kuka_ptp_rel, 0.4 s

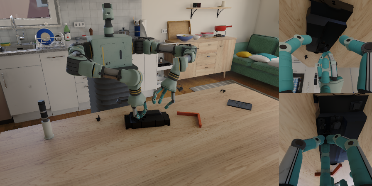R joints 93 14 -103 79 -100 86 84, 527 -1 71, -10 17 -98, -68 71 19, 3, tips 0 -10 146, 9 5 145, -8 4 145. L joints 88 44 -90 97 -98 79 57, 518 135 114, 0 -45 -89, 87 44 -23, 65, tips 0 40 147, 35 -20 147, -35 -20 147. Torso joints 281. Base. Camera 1381 -378 625, -83 37 -41, 41 91 -1

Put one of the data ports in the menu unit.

R: PTP_REL {A1 -0.11, A2 0.13, A3 -0.08, A4 -0.29, A5 0.03, A6 -0.04, A7 -0.42}
R: GRIP(0.0)
R: SET_thumb({thumb_x 0.0, thumb_y 0.5, thumb_z 0.9})
L: GRIP(64.7)
